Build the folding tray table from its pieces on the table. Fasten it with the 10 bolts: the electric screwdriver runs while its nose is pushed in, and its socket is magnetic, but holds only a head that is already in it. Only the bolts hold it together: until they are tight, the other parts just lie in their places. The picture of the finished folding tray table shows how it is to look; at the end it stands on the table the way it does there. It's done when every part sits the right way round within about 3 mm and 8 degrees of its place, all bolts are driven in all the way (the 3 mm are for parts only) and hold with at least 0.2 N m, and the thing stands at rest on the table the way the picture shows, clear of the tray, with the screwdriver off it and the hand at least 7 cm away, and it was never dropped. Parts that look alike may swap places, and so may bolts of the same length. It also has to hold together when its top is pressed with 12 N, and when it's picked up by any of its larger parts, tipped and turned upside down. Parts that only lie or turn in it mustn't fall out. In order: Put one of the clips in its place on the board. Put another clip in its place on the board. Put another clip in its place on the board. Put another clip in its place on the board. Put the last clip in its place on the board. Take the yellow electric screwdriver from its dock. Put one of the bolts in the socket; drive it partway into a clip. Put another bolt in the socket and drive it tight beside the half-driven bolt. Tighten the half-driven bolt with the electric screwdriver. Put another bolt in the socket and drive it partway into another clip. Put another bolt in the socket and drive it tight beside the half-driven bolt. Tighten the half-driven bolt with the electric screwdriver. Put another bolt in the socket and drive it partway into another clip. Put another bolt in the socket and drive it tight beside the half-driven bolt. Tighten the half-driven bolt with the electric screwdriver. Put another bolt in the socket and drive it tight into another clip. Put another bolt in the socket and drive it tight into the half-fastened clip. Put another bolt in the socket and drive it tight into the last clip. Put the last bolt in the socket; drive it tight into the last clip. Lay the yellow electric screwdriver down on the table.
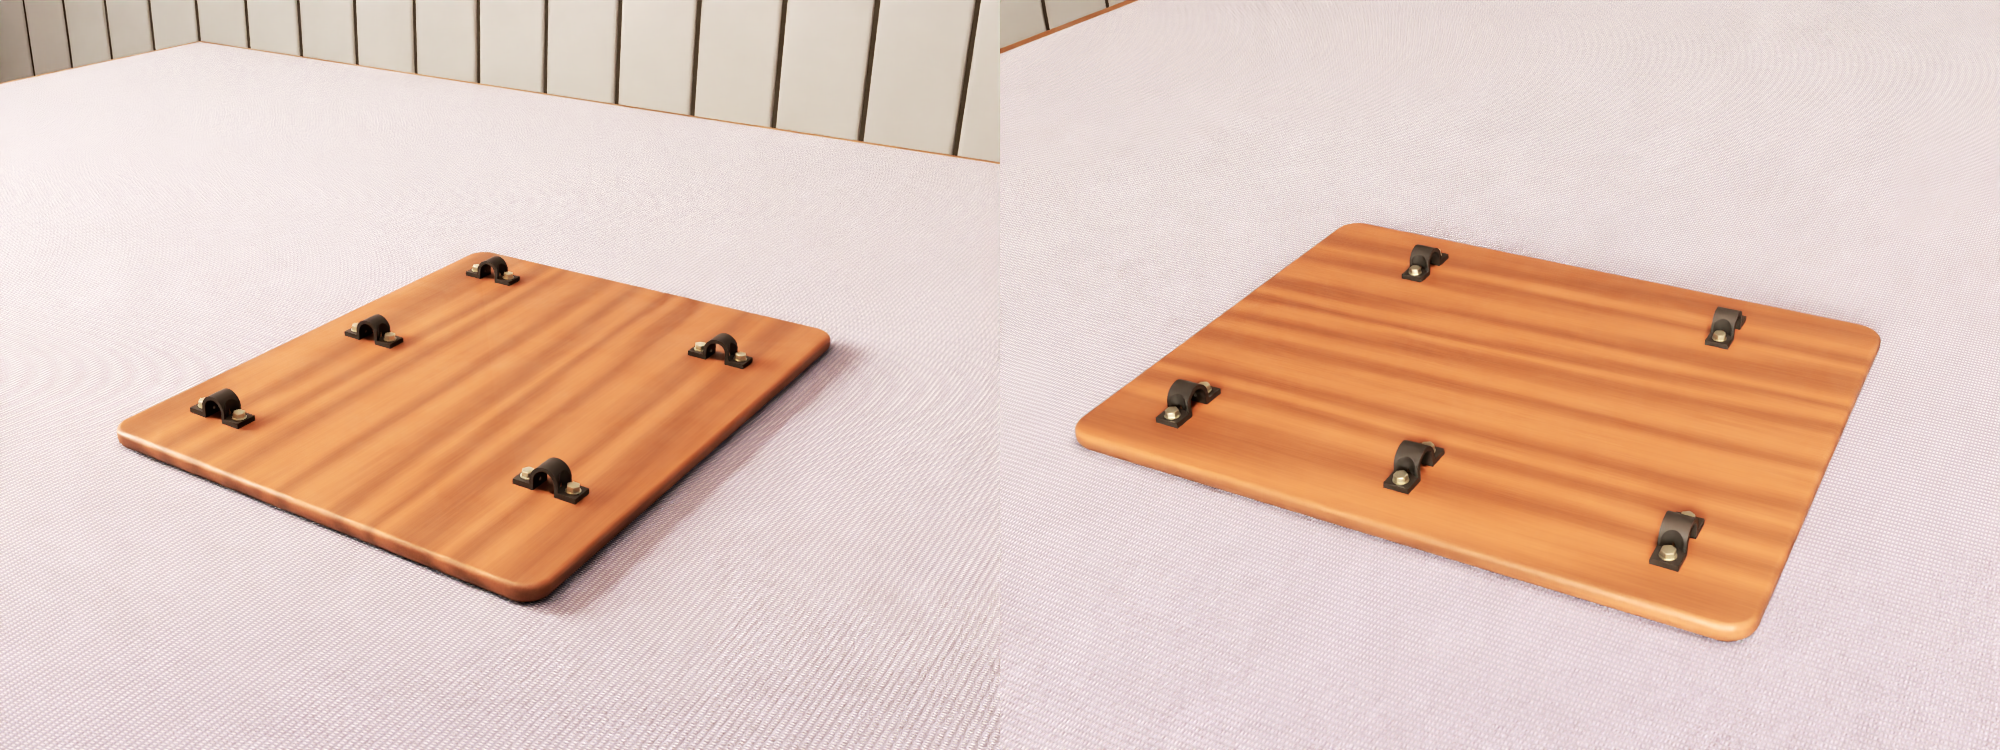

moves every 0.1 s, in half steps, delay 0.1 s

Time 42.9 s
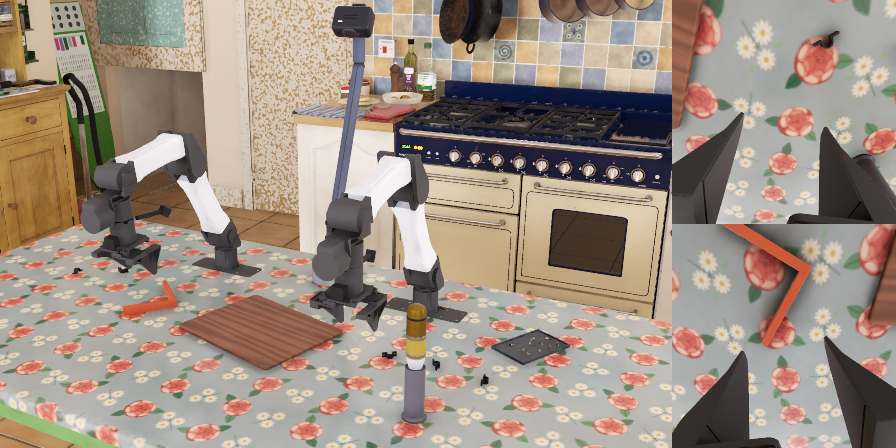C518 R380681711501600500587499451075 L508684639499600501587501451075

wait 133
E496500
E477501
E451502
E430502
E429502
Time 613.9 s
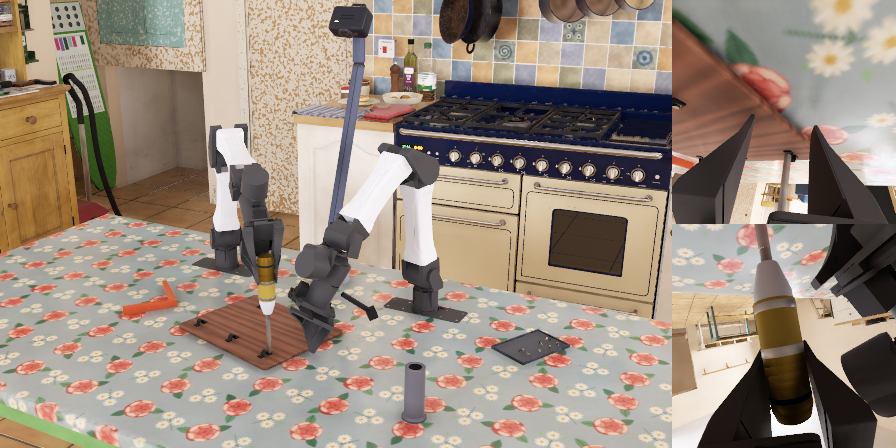C518 R464655649526539412596496527036 L482705658449586498508502400055

R507290480448500481500
R507316484457500485500
R503356494472500491500
R505382509483498494500 L532538512506498483500
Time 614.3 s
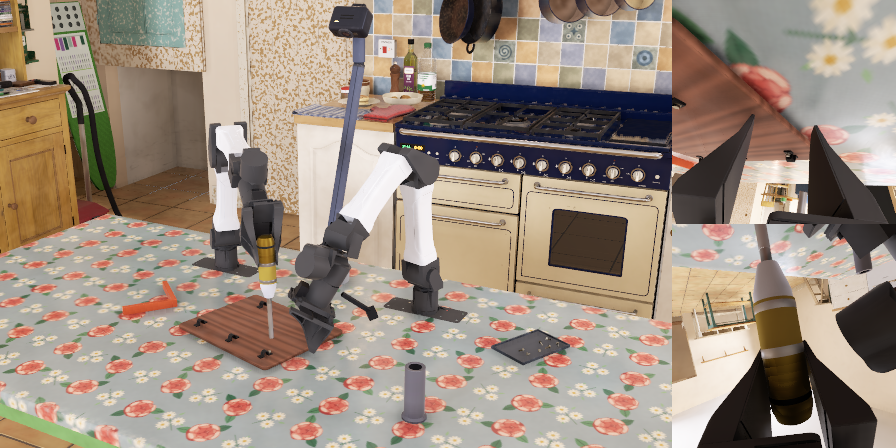C518 R464642648527533409596496527036 L482705658449586498508502400055

R503392533484496493500 L515520506502498492500
R505394554482492489500 L500502500499500498500
R509384573473490485500 L501490493497500499500
R510372584467488482500 L500476491496500500500
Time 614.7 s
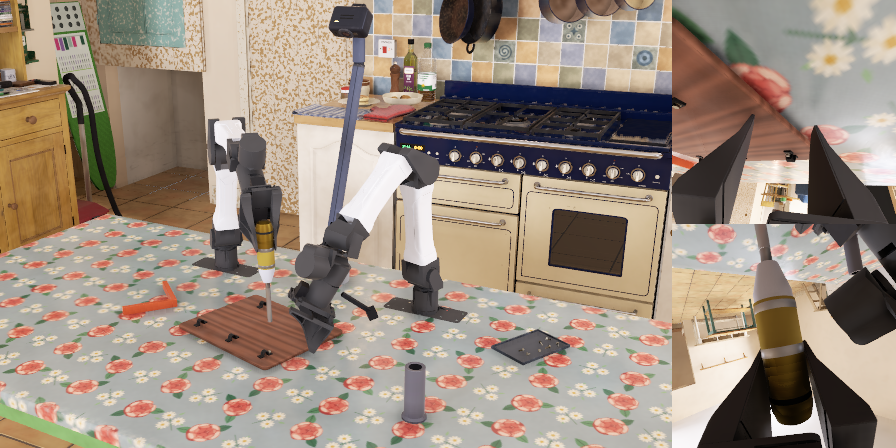C518 R464637655529536412595494529036 L482705658449586498508502400055

R511374588464488481500 L498456492
R509378589461488480500 L504438486494496501496
R507392586461488480500 L518434479493492499500
R504402580463488479500 L541446470496484497487
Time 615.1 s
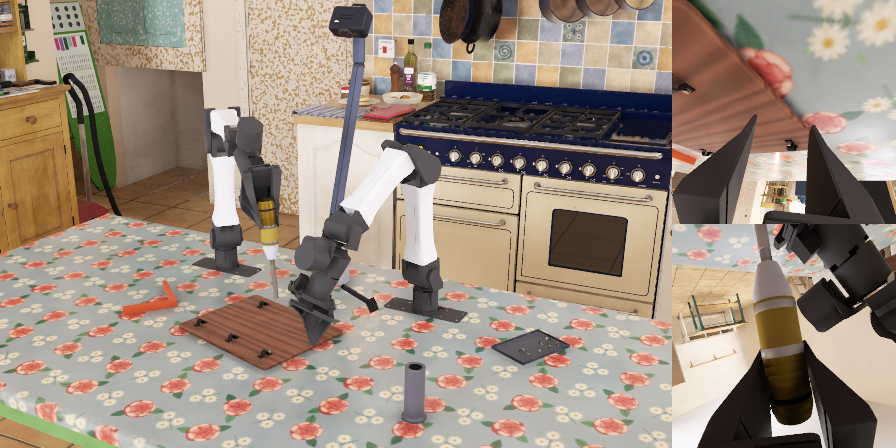C518 R464630672536530412593492536036 L483698658450586497509502400051

R506414568466490480500 L577472461501472493500
R507424553468492484500 L604494460501464490486
R511430531471494484500 L616504462502462487500
R510428513 L621508471504460486489
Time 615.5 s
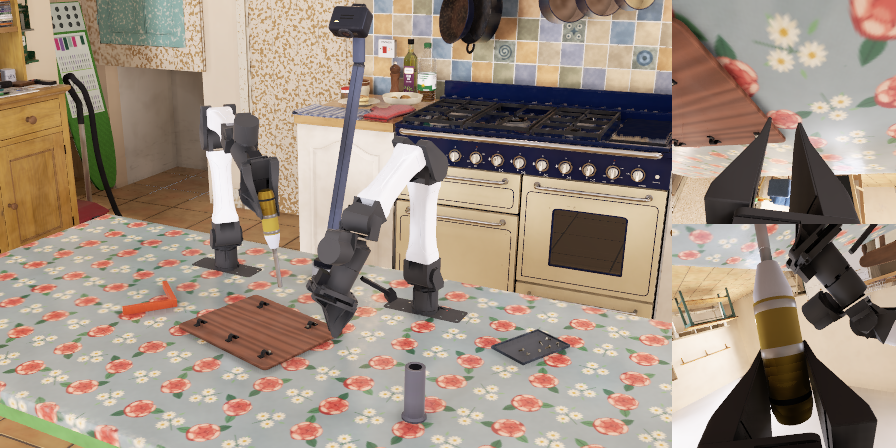C518 R464631685541525413591489540036 L500695649456589487530501405024

L621510478505458488500
L623510486507456487500
L625510489507454487500
L622508493507452489500
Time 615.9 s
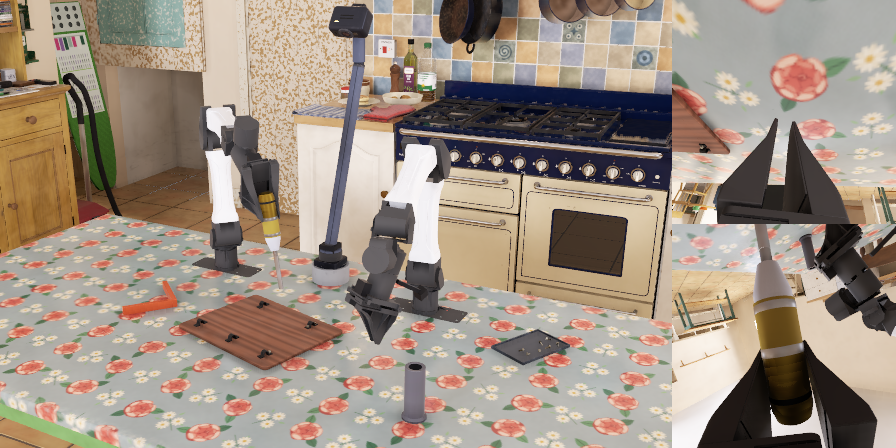C518 R464632685541526413591489540036 L523696643468592478556500417013

L626504503510450490500
L622502509512450489503
L623500511512448489500
L624496508511448491495
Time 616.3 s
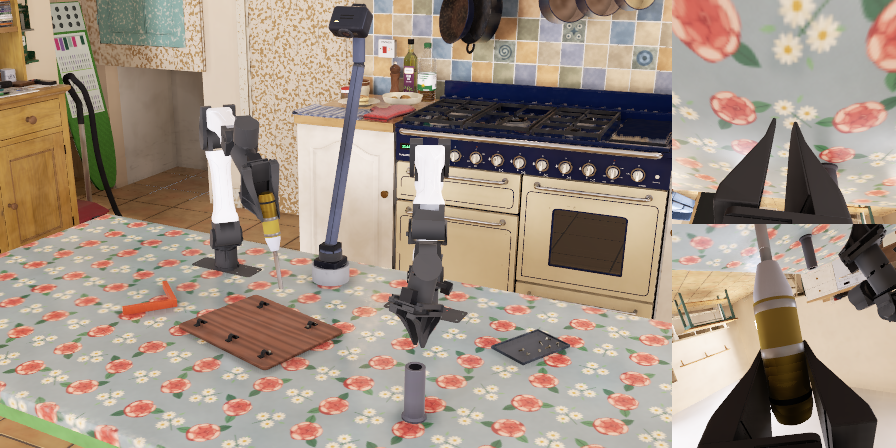C518 R464632685541526413591489540036 L543697643480595475577500437016

L627494509514448492500
L629494512514448492500
L627496522514450492500
L626496532515450494500
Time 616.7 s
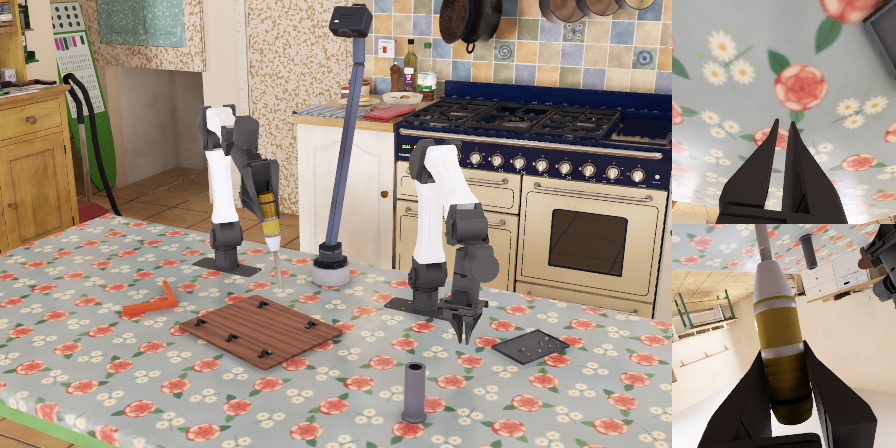C518 R464632685541526413591489540036 L568696644493597477594499466011

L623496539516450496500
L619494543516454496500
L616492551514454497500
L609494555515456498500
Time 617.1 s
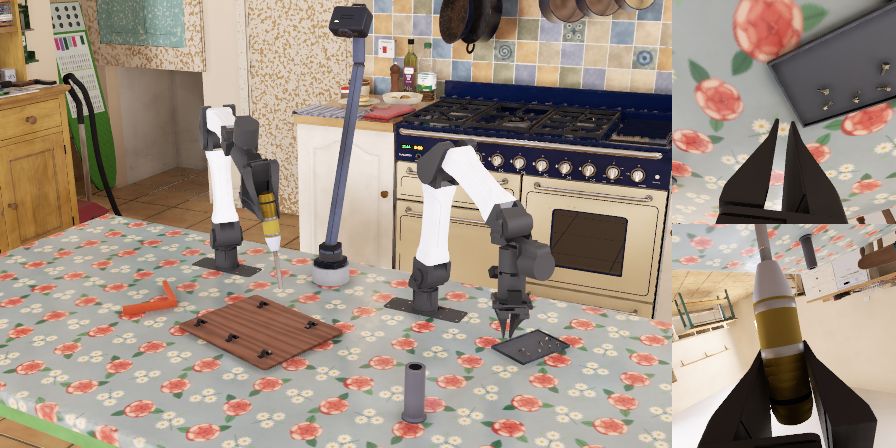C518 R464632685541526413591489540036 L594695652503599485600497501011

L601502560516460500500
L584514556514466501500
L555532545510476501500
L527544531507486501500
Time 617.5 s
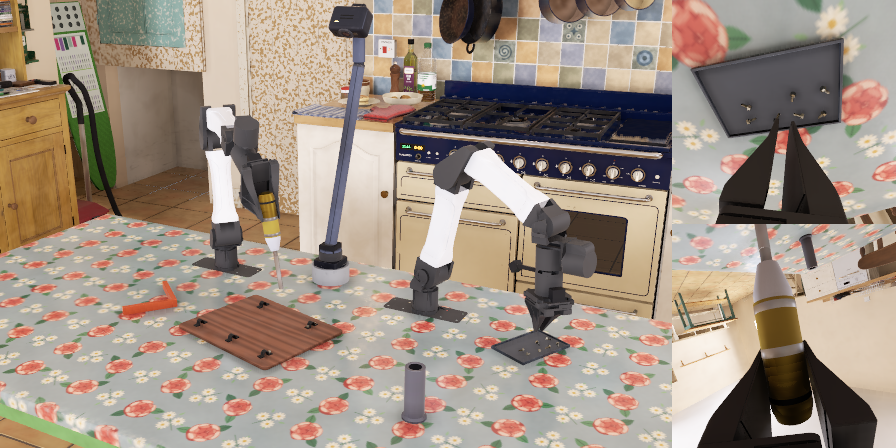C518 R464632685541526413591489540036 L609697661505600493598496522011

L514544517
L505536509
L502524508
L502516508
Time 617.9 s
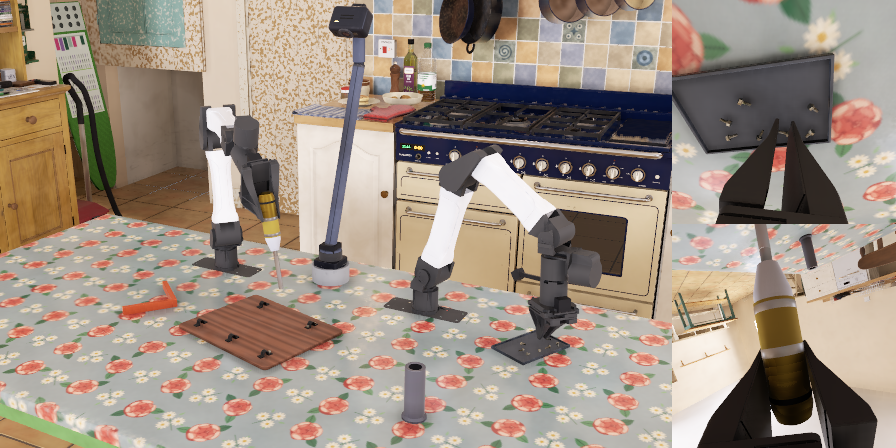C518 R464632685541526413591489540036 L612702663506600494597496525011

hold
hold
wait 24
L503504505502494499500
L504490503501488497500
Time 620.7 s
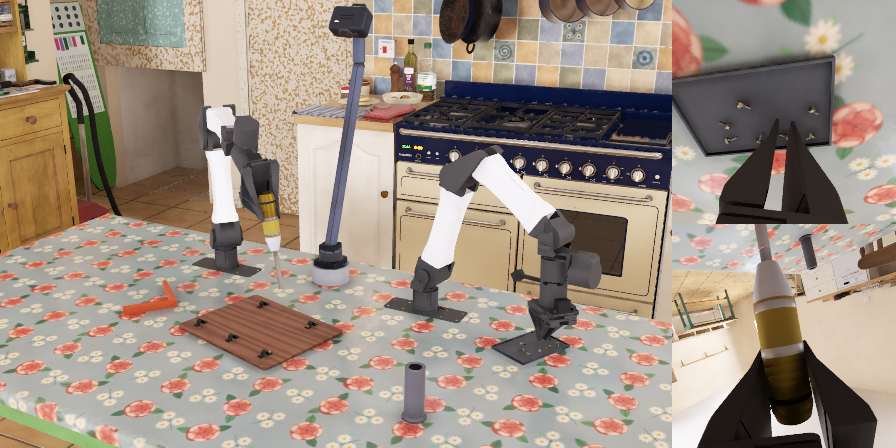C518 R464632685541526413591489540036 L612703663505600494597496526011

L501484502497472495500
L493482499494444494500
L487484498492418493500
L486488499491404492500
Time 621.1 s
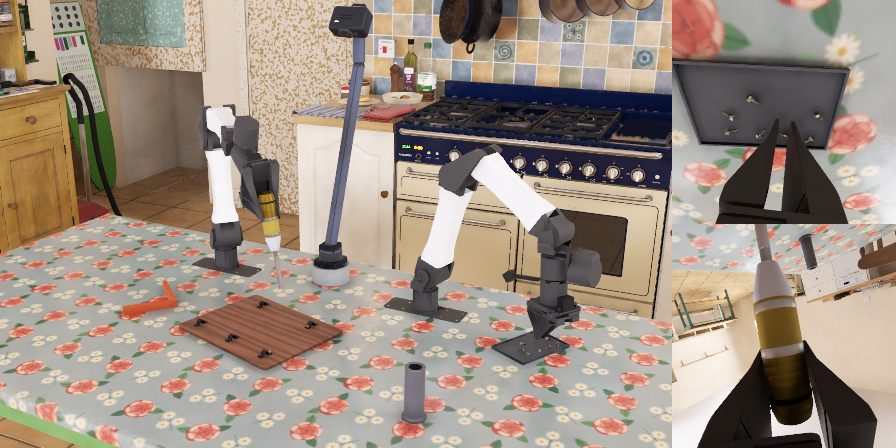C518 R464632685541526413591489540036 L609701663508599494583496556011

L485496502491402492503
L484504500489400492500
L488508500489408492495
L493506499490424494500
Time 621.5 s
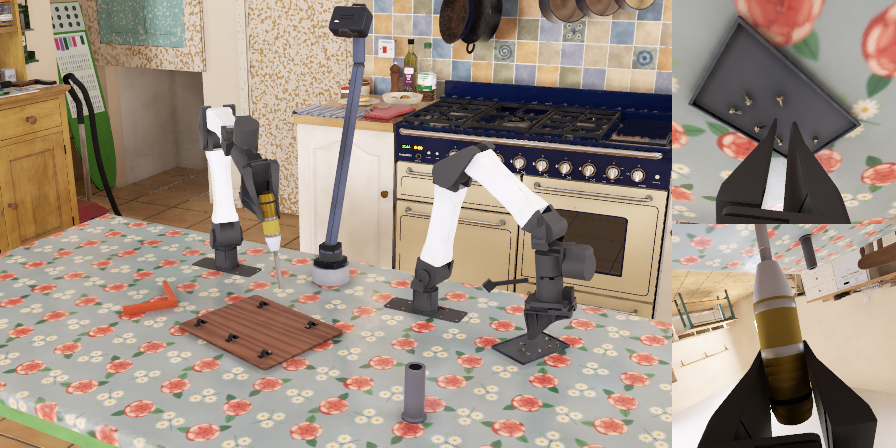C518 R464632685541526413591489540036 L606702662514599496538499592014

L497502499492448493500
L500498500494474494500
L504498502497488495500
hold
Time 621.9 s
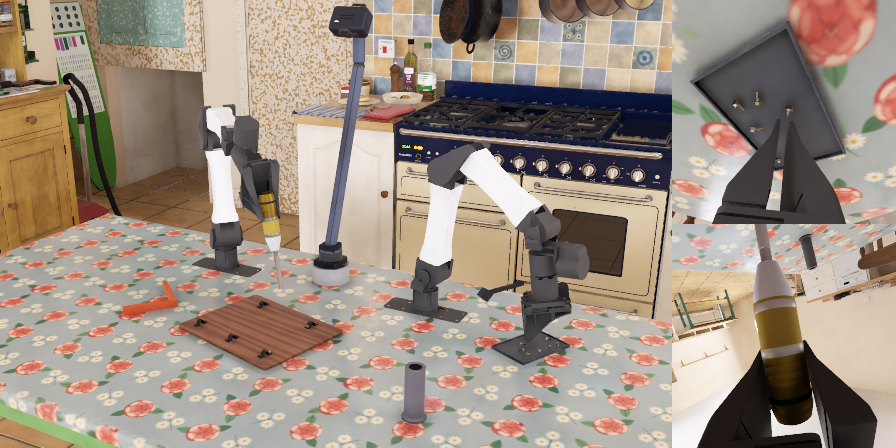C518 R464632685541526413591489540036 L604703662516599496509502600009

hold
L505496502
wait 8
L505498502500496496500
hold
L505498502503494496500
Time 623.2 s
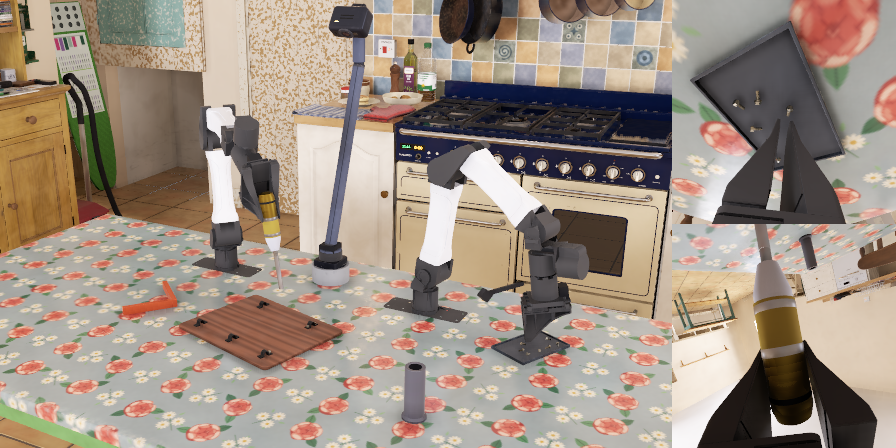C518 R464632685541526413591489540036 L604703662516599496508502600009

L505500502
L502508503503496501500
L497516504506498506500
L495520503
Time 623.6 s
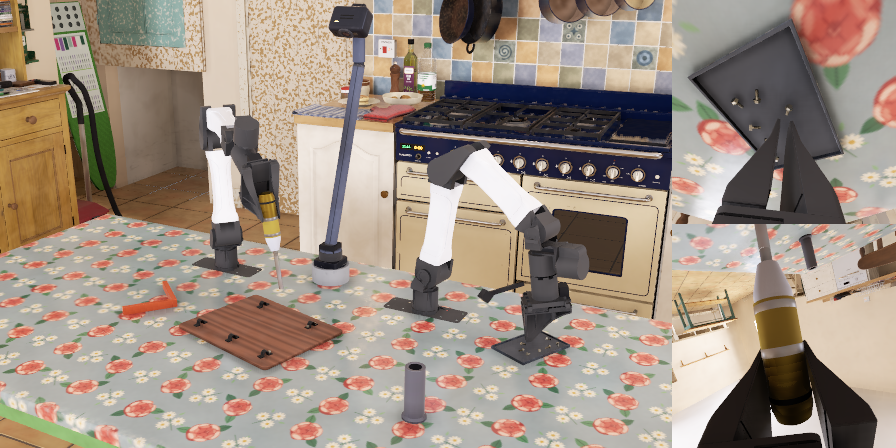C518 R464632685541526413591489540036 L604703662516599498507501600009

L497518504505498504500
L498512501505498504500
L497514499
L498510501
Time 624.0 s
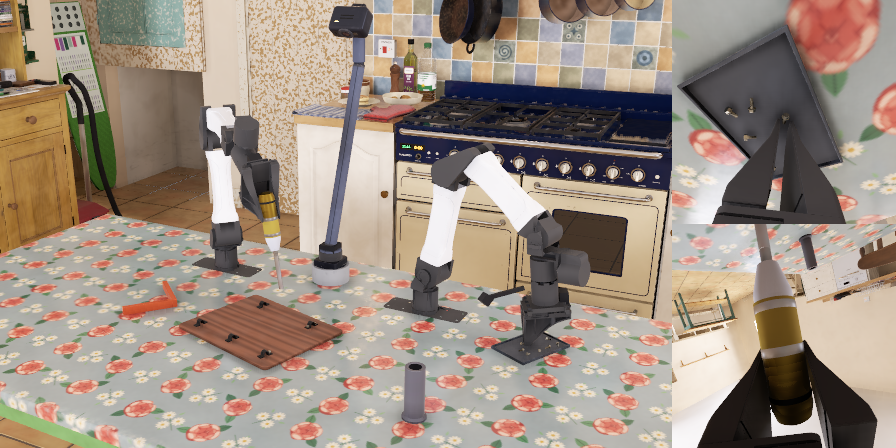C518 R464632685541526413591489540036 L603706662514599500507499600009

hold
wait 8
L498510501504500503491
hold
R507412501
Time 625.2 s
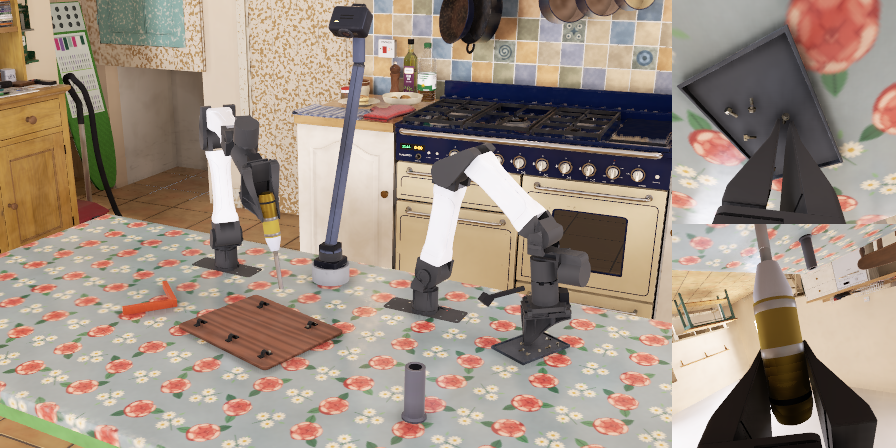C518 R464632685541526413591489540036 L603706662514599500507499600002

hold
hold
R509414500470496487500
hold
hold
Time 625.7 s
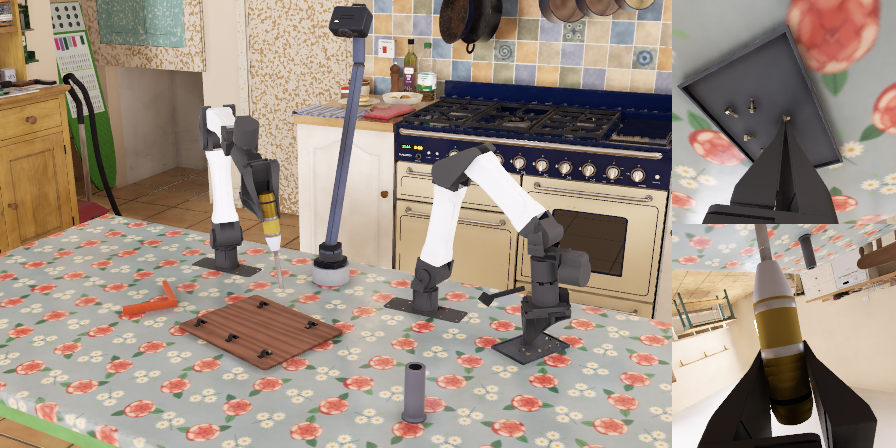C518 R464632685542526413591489540036 L603706662513599500507499600001

hold
hold
hold
hold
hold
hold
hold
hold
hold
hold
hold
hold
L498510501
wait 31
L502492499500498500500
L503468496499498498500
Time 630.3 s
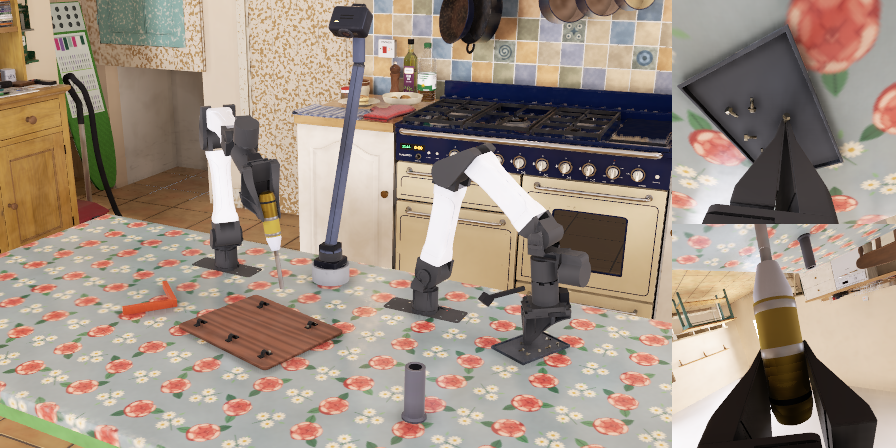C518 R464632685542525413591489540036 L603706662513599500506499600001

L498444488497500499500
L491428480493502499500
L469436462490506503500
L441454444488510511500
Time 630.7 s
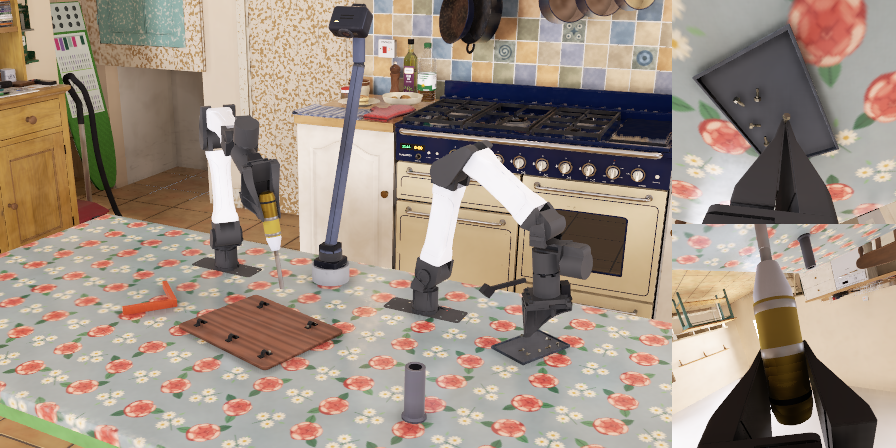C518 R464632685542525413591489540036 L602699661512599500507499600001

L414474429488514520500
L400488425489516525500
L391496428490518526500
L382502438492518527500
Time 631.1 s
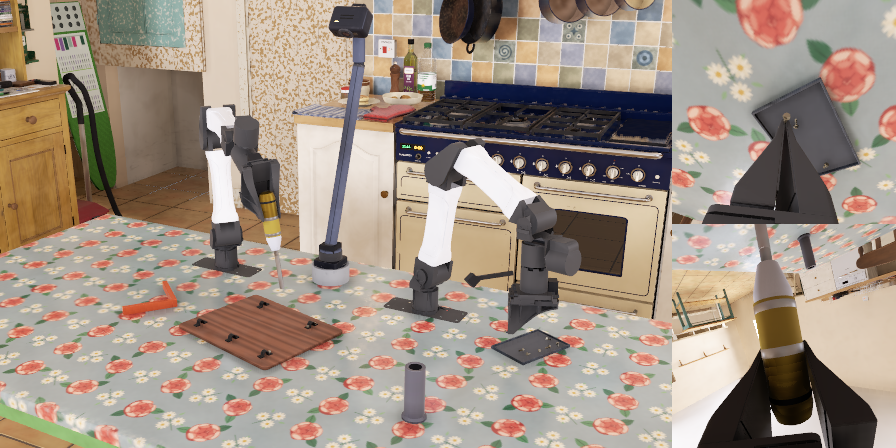C518 R464632685542525413591489540036 L588694649501600492515508599001

L374506447495518528500
L372508457498516529500
L370510470501516530500
L370510481503516530500
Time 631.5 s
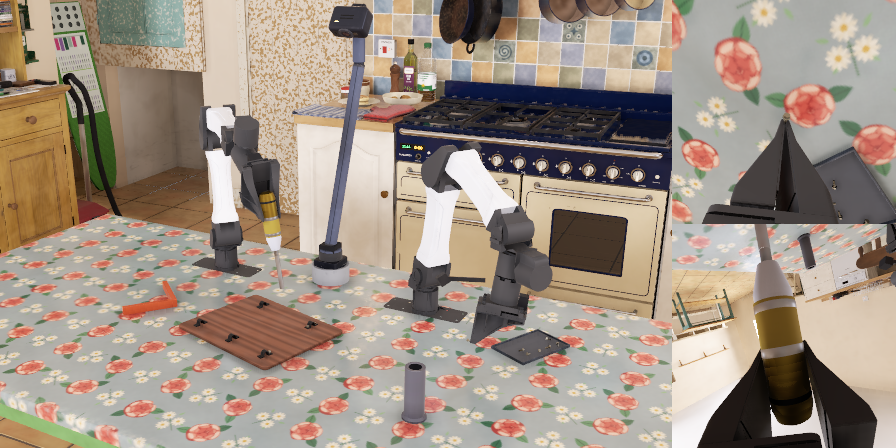C518 R464632685542525413591489540036 L565694638483598488526517595001

L366510491507516528500
L368508499509516527500
L372506506509518527500
L374506513511518528500
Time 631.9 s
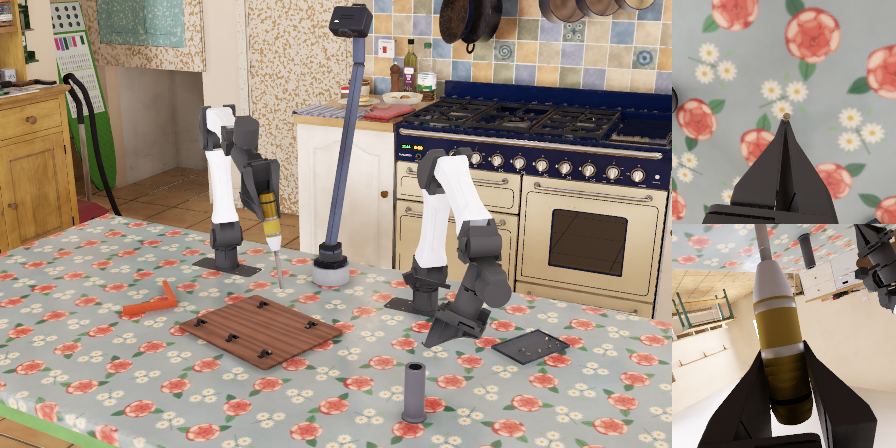C518 R464632685542525413591489540036 L537694635462592494534520592001

L378508523515516526500
L378508532516516525500
L382504544518518524500
L385500553520518523500
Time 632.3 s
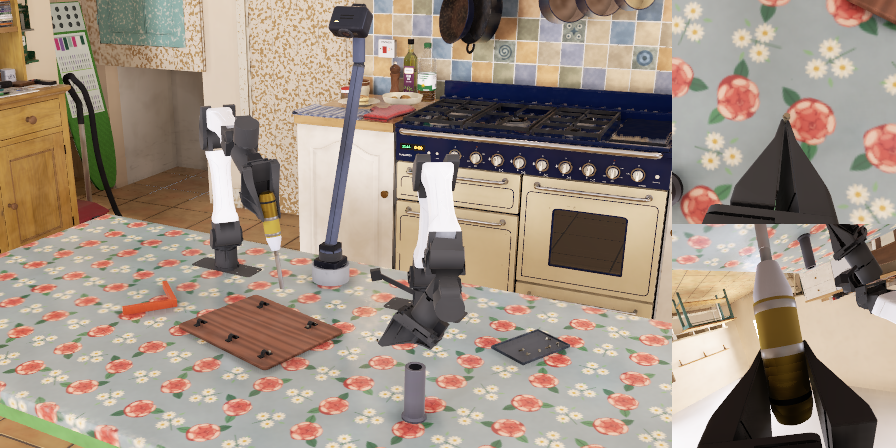C518 R464632685542525413591489540036 L516694639449586505541519589001

L390496562522518522500
L395492566523518521500
L399492573527518519500
L403492580528518517500
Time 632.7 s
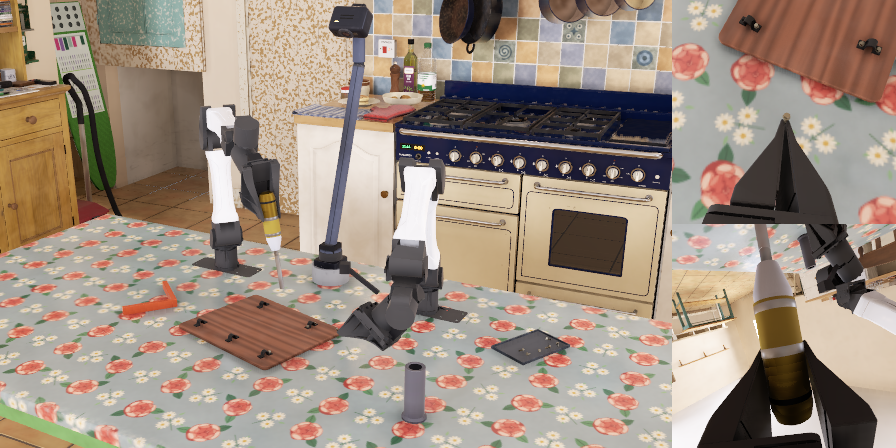C518 R464632685542525413591489540036 L495692650439576522550515585001

L409490588528518514500
L416488591529520511500
L428488589530520508500
L441490579527516508500
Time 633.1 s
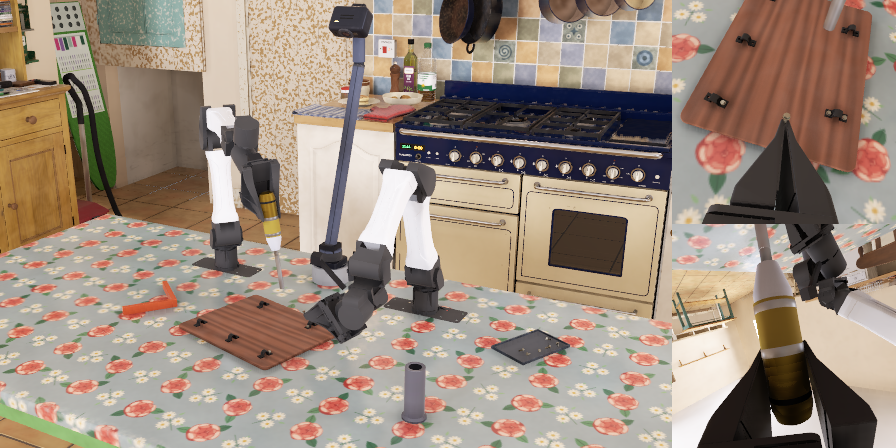C518 R464632685542525413591489540036 L477689666436564543560506580001

L456484560518512508500
L470478540508506507500
L482482524
L488486516
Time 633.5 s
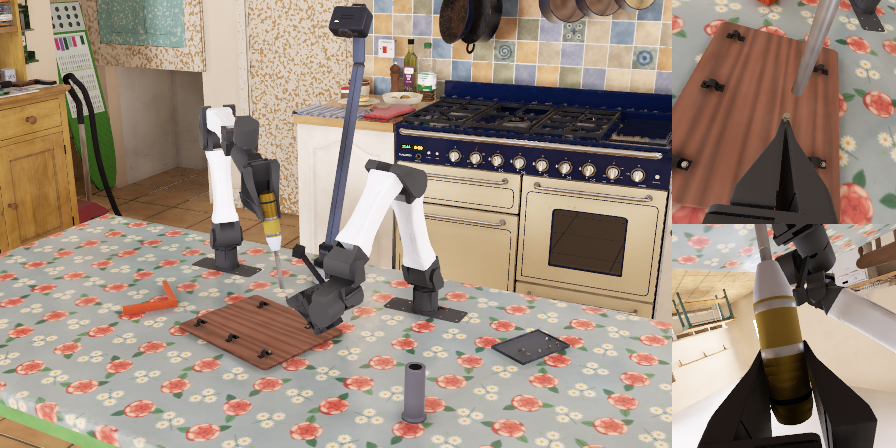C518 R464632685542525413591489540036 L468686678438555556566499575001

L491486512
L493486508498502505500
L495488507
hold
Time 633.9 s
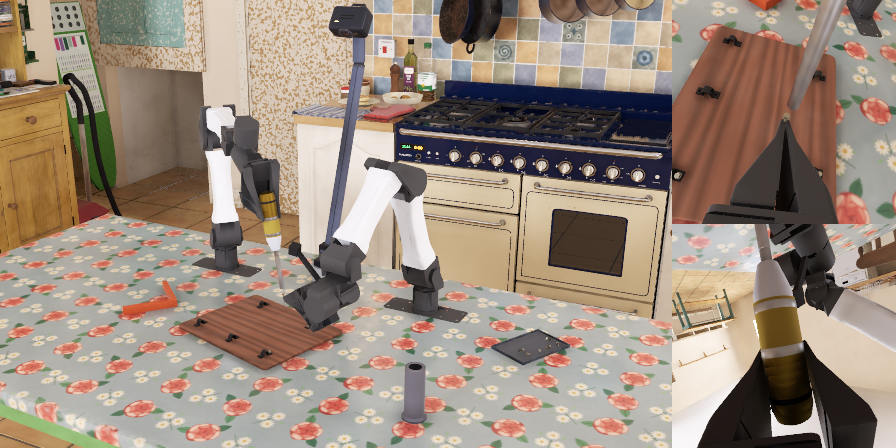C518 R464632685542525413591489540036 L467685679438555556566498575001

hold
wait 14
L497492504497502504500
L497494504496504505500
L498496505494506506500
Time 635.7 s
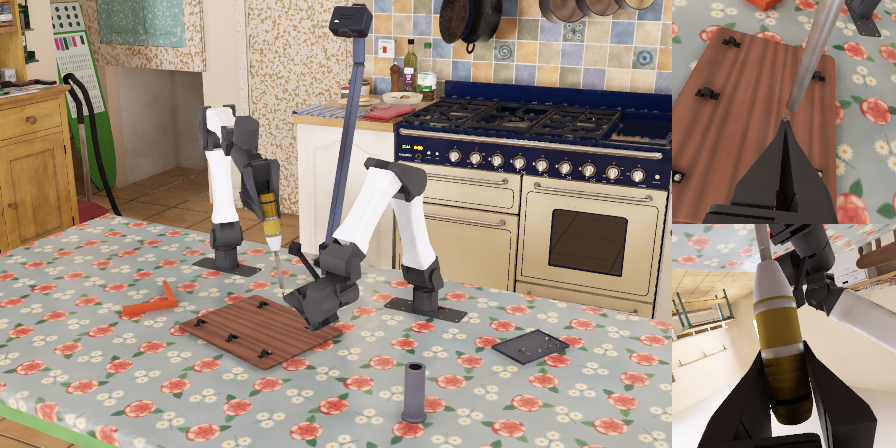C518 R464632685542525413591489540036 L467685680438555556567499574001

hold
L495492503499502507500
L494486501504502507500
L495484503504502507500
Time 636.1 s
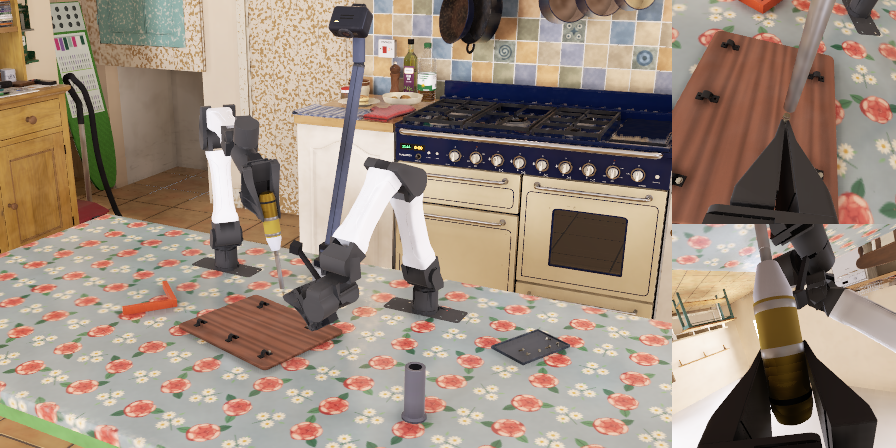C518 R464632685542525413591489540036 L467685680438554557568501574001

L493486504504500507500
L492488502504500507500
L495490503504500507500
hold
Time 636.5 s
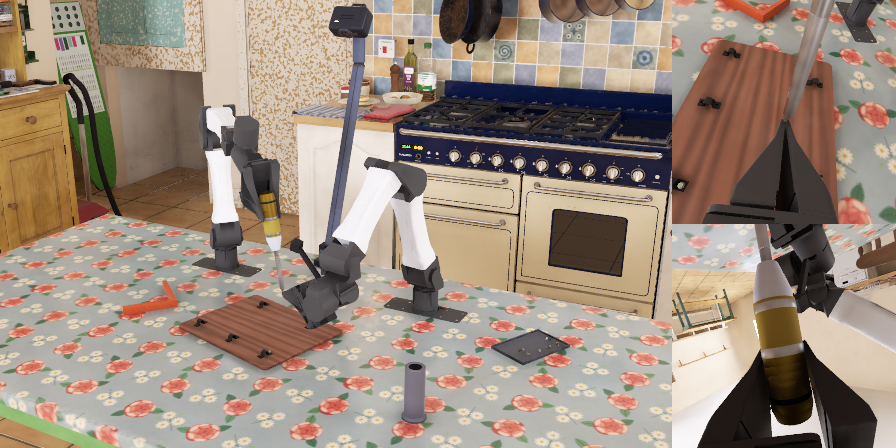C518 R464632685542525413591489540036 L466683680436551558568502574001

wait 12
L498500501500500500500
L500508500496502497500
L499508503495504498500
L498506505494504501500
L497504506496504500500
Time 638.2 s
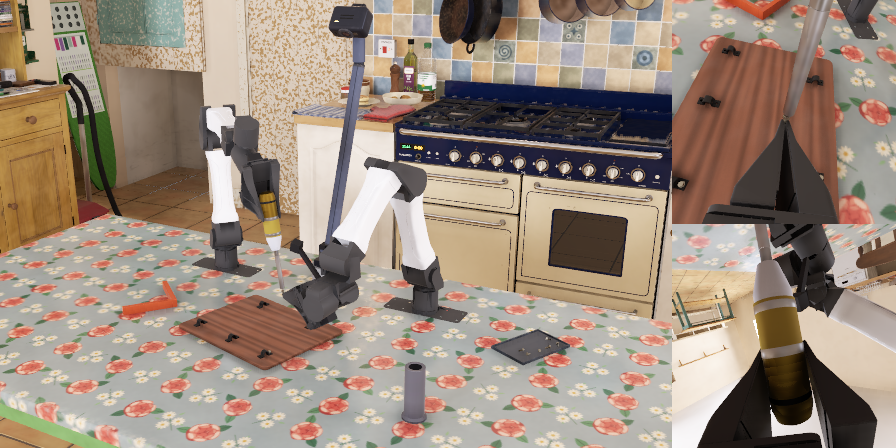C518 R464632685542525413591489540036 L466684680437553557568502573001

hold
L500500500500502500500
L501498497501500502500
L497496499
L496494500502500503500
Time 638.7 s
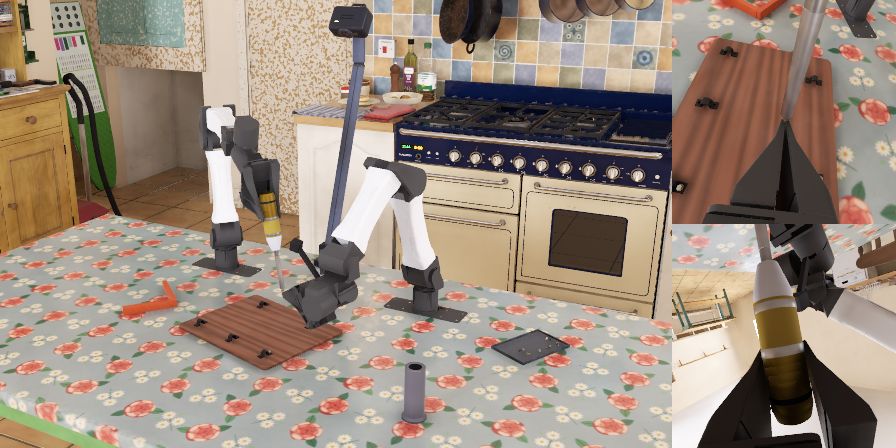C518 R464632685542525413591489540036 L466684681437552558569503573001

L497492499505498504500
L497492502505500504500
L497494502
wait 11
L497496499
L499502498500500500500
L499506498498500497500
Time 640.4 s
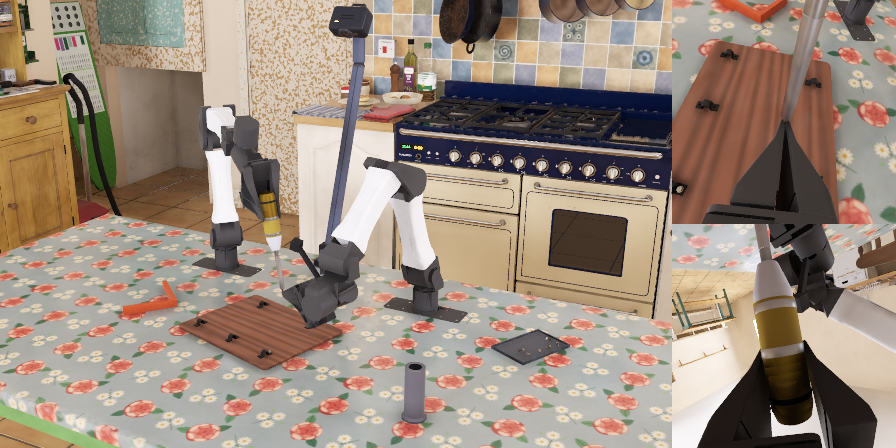C518 R464632685542525413591489541036 L466683681437551558569503573001

L502508495
L503506489498498497500
L501504490499498498500
L501502493
L500500496500498500500
